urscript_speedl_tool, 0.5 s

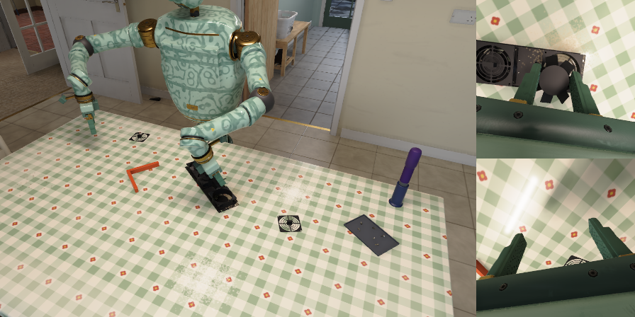R -625 710 1230, 0 100 0, -40 0 92, 88. L -61 723 894, 36 91 21, 43 5 -90, 41. Base. Camera 821, 0 58 81, 100 -1 0

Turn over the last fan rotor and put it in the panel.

speedl(in_tool([0.000, 0.000, 0.000, 0.00, 0.00, 0.00]), a=5) # right
rq_move(50) # right
speedl(in_tool([-0.021, 0.030, 0.077, -0.04, 0.17, -0.09]), a=5) # left
rq_move(174) # left
set_base([0.000, 0.000, 0.000])
